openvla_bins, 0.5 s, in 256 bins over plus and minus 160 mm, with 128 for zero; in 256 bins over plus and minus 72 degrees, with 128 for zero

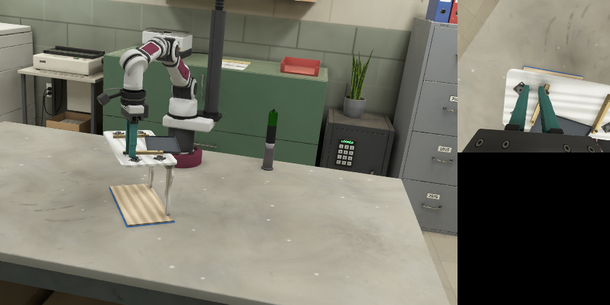R -270 -3 1382, -10 94 32, -46 -33 83, 19. Camera 669, 9 -94 -32

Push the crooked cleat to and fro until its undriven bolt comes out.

128 128 128 128 128 128 85
